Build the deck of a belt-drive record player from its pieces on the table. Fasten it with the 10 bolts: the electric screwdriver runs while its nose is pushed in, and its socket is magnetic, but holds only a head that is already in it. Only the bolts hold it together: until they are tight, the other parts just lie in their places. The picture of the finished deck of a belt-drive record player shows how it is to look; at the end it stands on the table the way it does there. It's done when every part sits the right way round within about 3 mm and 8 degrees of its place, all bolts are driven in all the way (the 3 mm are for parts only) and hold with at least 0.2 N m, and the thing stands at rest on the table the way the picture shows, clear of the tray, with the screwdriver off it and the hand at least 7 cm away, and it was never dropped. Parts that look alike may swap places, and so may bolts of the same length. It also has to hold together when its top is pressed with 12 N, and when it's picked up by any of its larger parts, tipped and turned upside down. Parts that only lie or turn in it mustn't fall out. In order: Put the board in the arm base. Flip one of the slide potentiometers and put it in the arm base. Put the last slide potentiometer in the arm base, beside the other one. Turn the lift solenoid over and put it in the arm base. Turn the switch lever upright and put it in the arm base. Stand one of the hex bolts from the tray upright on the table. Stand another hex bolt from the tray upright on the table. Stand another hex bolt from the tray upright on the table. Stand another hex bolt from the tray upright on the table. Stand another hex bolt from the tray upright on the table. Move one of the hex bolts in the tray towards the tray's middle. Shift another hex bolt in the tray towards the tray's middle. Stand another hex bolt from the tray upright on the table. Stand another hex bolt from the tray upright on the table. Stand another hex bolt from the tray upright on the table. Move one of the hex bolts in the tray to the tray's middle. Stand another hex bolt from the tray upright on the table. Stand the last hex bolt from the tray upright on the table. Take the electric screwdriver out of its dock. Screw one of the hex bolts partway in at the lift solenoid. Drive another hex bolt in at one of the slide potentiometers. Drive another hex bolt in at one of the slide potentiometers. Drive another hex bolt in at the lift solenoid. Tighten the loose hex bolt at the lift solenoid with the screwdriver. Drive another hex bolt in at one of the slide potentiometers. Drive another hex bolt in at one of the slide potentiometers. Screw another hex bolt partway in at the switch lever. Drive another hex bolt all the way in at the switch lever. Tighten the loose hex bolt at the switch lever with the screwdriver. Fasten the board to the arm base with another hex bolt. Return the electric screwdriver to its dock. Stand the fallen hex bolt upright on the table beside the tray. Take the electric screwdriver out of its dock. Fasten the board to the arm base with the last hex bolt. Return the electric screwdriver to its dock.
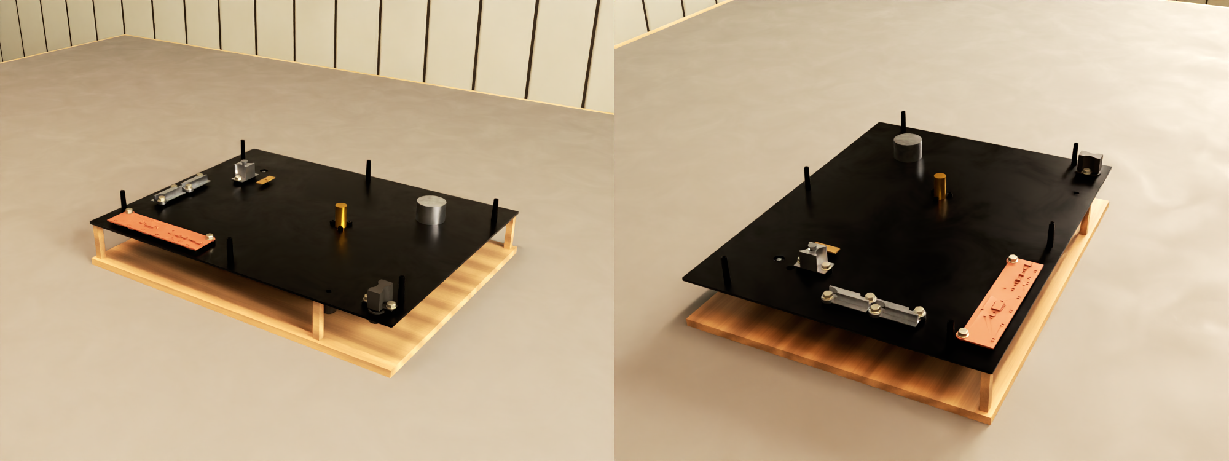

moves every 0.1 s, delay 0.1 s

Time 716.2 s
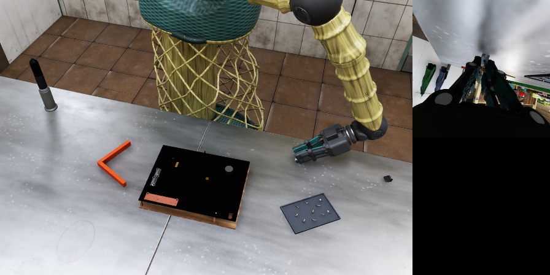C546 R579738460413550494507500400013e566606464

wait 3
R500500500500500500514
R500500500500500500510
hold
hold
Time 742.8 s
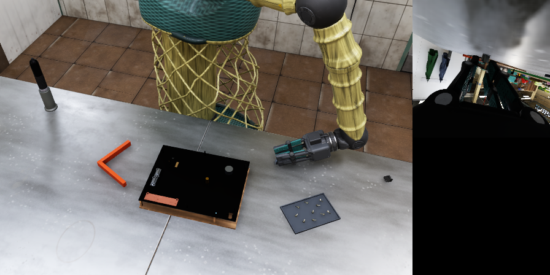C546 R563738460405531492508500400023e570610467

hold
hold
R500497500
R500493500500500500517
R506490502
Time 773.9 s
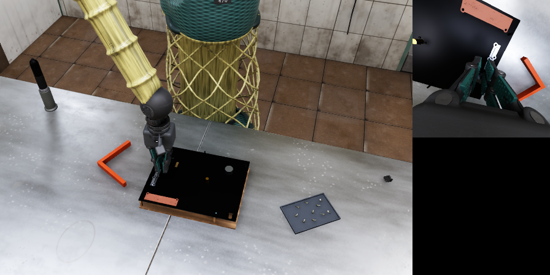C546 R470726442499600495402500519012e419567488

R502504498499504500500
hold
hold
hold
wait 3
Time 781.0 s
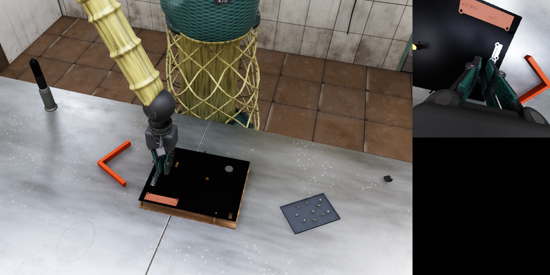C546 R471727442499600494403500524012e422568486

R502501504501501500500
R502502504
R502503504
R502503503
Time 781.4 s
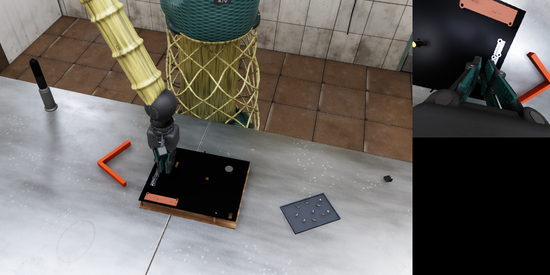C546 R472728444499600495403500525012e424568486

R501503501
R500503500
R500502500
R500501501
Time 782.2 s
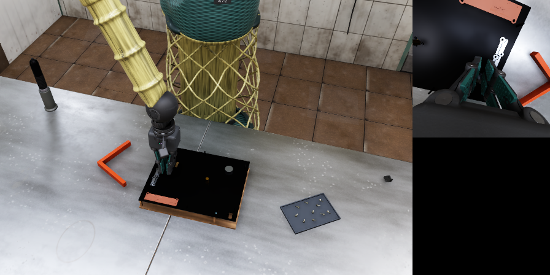C546 R472730444499600495403500525012e425568485

hold
R501500500
R501501500
R500502500
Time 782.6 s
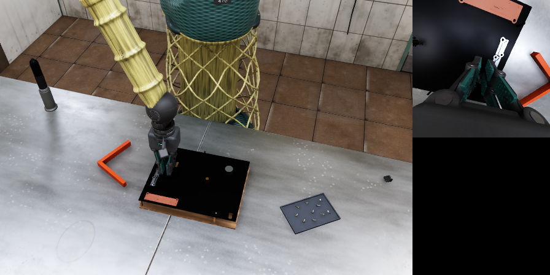C546 R472731444499600495403500525012e426569485

R500500500
hold
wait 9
R501500499
hold
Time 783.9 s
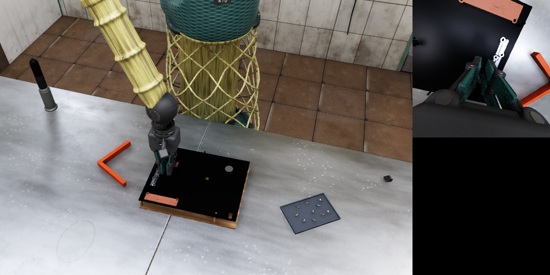C546 R472731444499600495403500525012e426569484

hold
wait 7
R501500500499500500514
R501500500499500500510
R501499500500500500500
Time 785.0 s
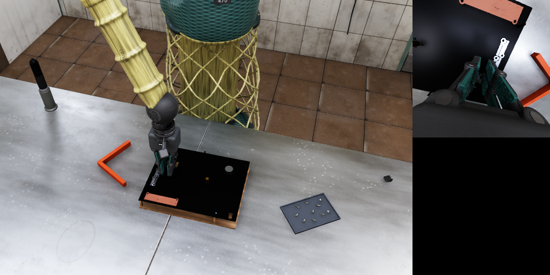C546 R473731444499600495403500525026e426569484

R500499501
hold
R500498500
R501495500
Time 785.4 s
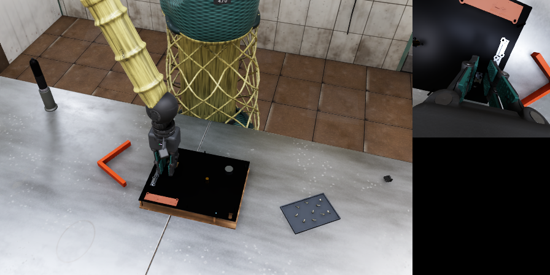C546 R473731444499600495403500525022e427569484

R500491500
R500487500500500500518
R500486500
R500488501
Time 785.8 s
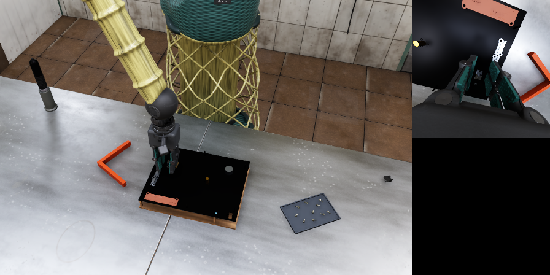C546 R473726444499600495403500525041e425566486

R500492500
R500497500
hold
hold
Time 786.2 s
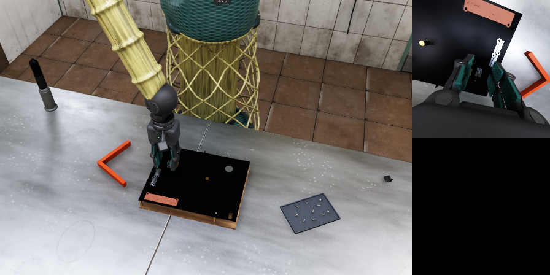C546 R473724444499600495403500525040e424564488

hold
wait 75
R500496500
R500484500e491493508
R501475500
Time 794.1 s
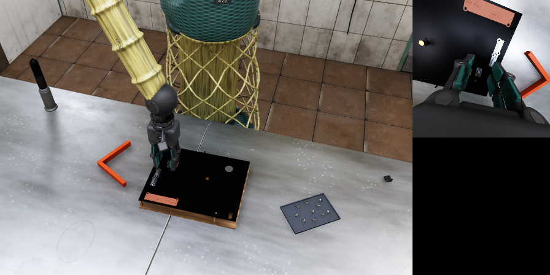C546 R473723444499600495403500525040e424564488

R501481501
hold
hold
R500501499
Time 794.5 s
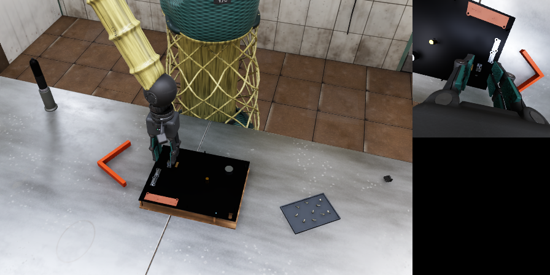C546 R473716444499600495403500525040e421560492

hold
hold
hold
hold
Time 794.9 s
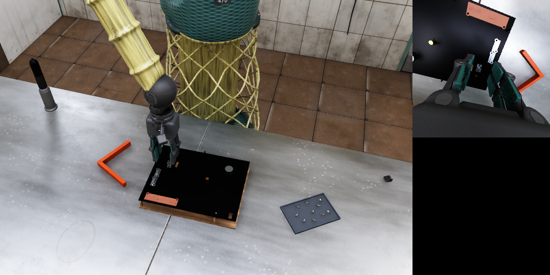C546 R473717444499600495403500525040e421560492

R502499500 B500500505
R509499499500499500500 B500500515
R519500496500497500500e510504494 B500500526
R527500495500496501500 B500500536
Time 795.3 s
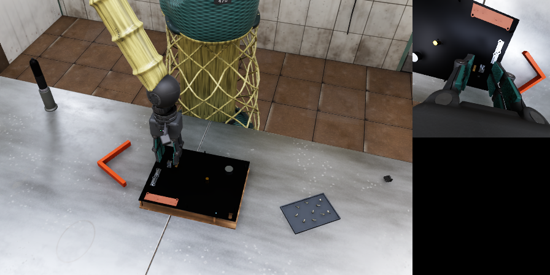C546 R477716443499600495403500523040e424560490

R529500496500495501500e517505492 B500500546
R529500499500495500500 B500500555
R527500500500496500500 B500500563
R525500501500496500500 B500500570
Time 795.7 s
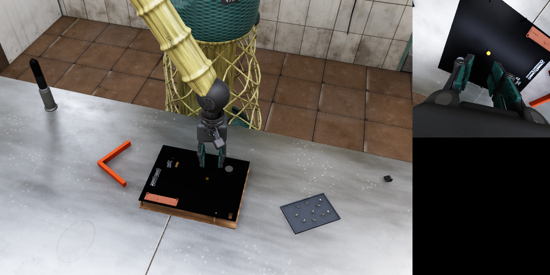C546 R512717440500600495400500503040e448563477

R522500502500497500500 B500500575
R518499503500497500500 B500500578
R513499503e507502499 B500500580
R509499503499498499500 B500500581
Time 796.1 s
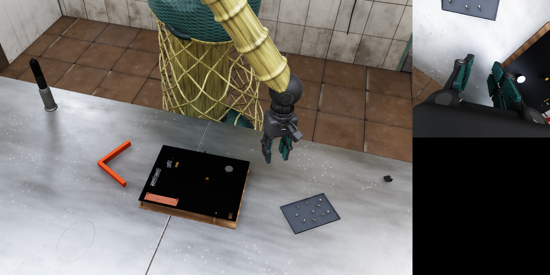C546 R560717446500600495403499476040e488564466

R505500503 B500500580
R501500502500500500500 B500500578
R497499499 B500500574
R493499496500501500500 B500500569
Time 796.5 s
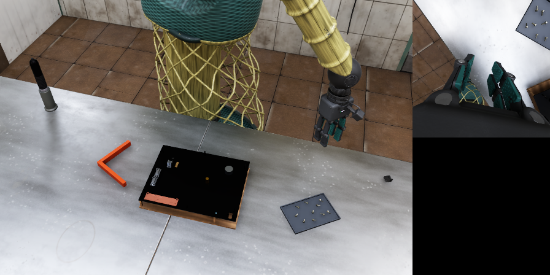C546 R601717464502600495412500453040e526564466

R489500493500502500500 B500500562
R487500491500503499500e488499495 B500500554
R484499488500503499500 B500500545
R481499485500504500500 B500500535
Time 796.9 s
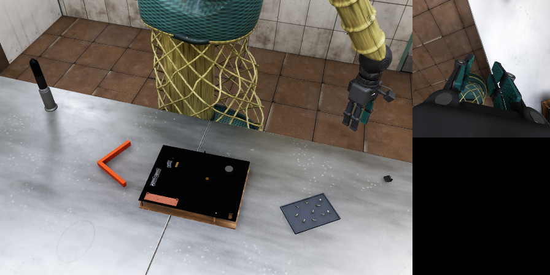C546 R625717480503600496421500439040e551563469

R479500483500504500500 B500500525
R478500482500505500500e482497490 B500500514
R477499481500505500500
R478499483500504500500
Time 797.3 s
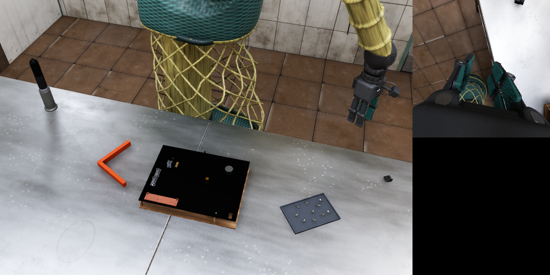C546 R627717482503600496422500438040e556562470

R484500488500503500500
R492500494
R497500497
hold
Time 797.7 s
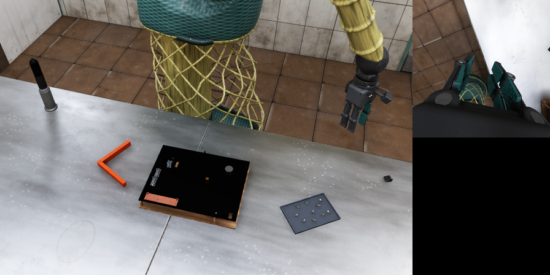C546 R621717477503600496419500441040e551560467

R499499500500501500500
R500499501
R501500501
hold
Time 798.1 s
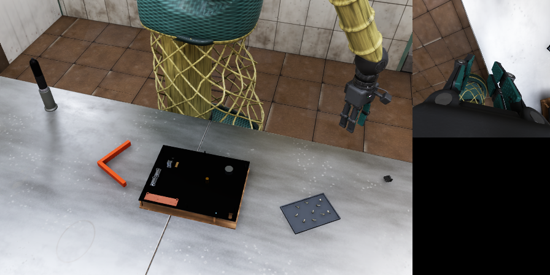C546 R620716476503600496418500442040e550560467

R500499500
hold
hold
hold
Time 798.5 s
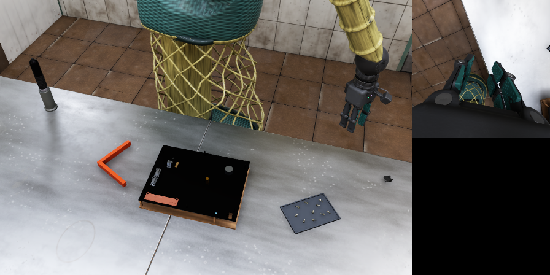C546 R620716476503600496418500442040e550560467

hold
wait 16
R501499499
R507497493500497500500
R515495486500494500500
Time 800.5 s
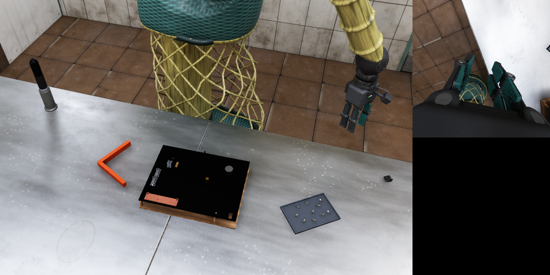C546 R620716476503600496419500442040e550560467

R526498475501490501500e494523481
R533504468501488501500
R537510463501486501500e504539478
R539513462501486501500
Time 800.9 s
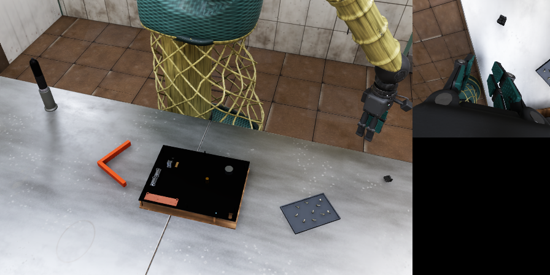C546 R632716465502600497429500430040e548569461

R537515463501486501500
R536516464500486500500e515540489
R534517466500486500500
R531517468500487500500
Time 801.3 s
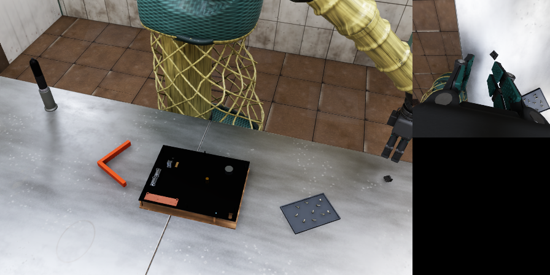C546 R648723449501600500445500416040e554586454

R526516476500490500500
R519514483499493500500
R513512490499496499500e508519500
R507510494499497499500
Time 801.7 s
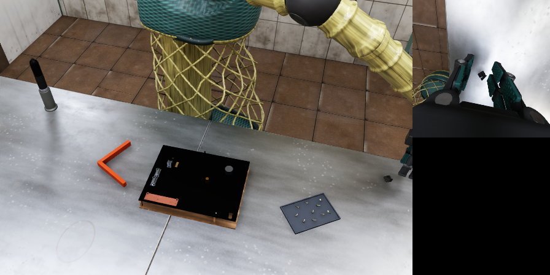C546 R657729439499600500457500410040e561600453

R503506497
hold
hold
hold
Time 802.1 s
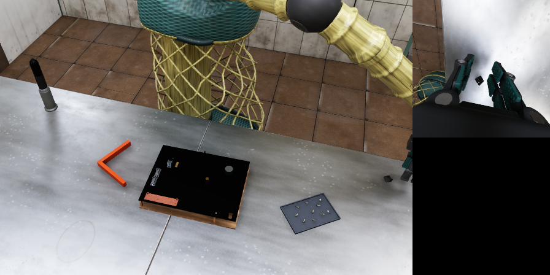C546 R659732437500600500459500409040e562604453

hold
hold
hold
hold
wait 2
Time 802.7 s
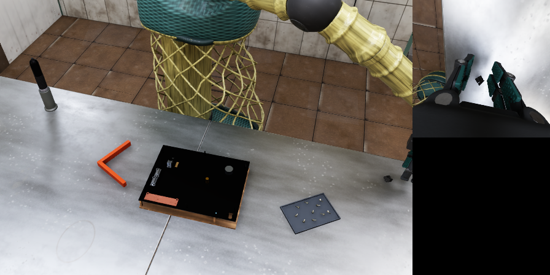C546 R659732437500600500459500409040e562604453

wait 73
R500499501500499500503
R499499501500496500500
R498499502500493500492
R497500503500488500500
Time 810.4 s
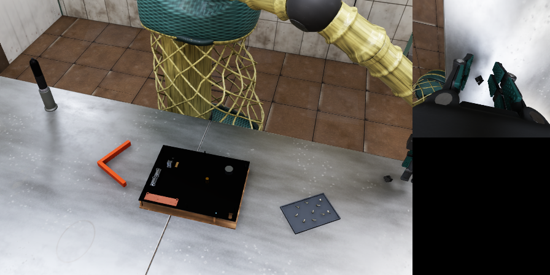C546 R658731438500600500462500407043e562603453

R496501503500485501495
R495501504500484501500
R495501504500483500497
R495501504500483500500e493504495
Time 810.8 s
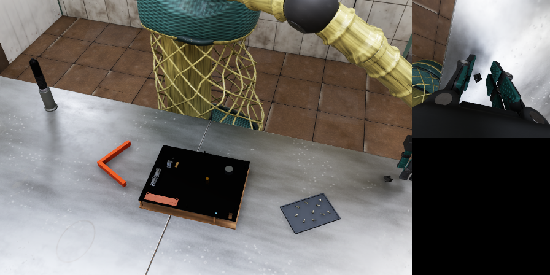C546 R657732439499600500483500401031e560604452

R495501504500483500497
R495501504500483500500
R495500504500483500500
R495501505500483501500
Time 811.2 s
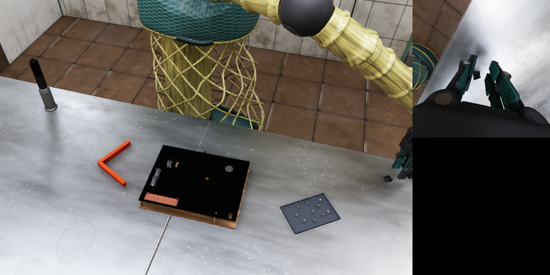C546 R655732441500600500509500400029e557605450

R496501505500483501500
R496501504500484500500e495503496
R496501504500486500503
R496501503500488500500
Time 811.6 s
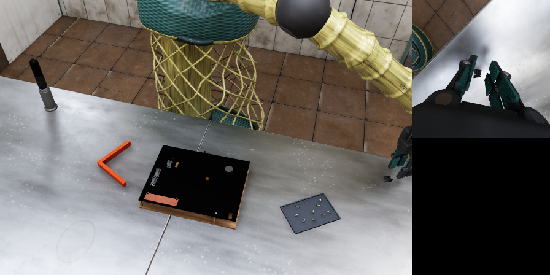C546 R653733442499600499533500406029e556605449

R497500503500491500500
R498499502500494500496
R499499501500496500500
hold
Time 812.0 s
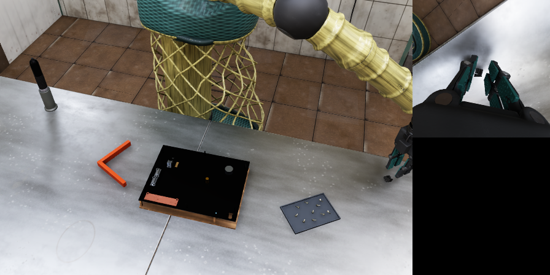C546 R651733443499600499544500410028e554605448

hold
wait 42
R500501501
R500506501
R500511500e503509499
